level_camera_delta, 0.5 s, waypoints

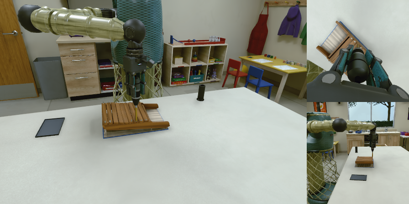R -68 305 716, 0 100 0, -73 0 -69, 35. Base. Camera 517, 1 45 89, 100 -2 0

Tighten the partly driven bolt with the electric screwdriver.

R500500499500500500490 B500500500
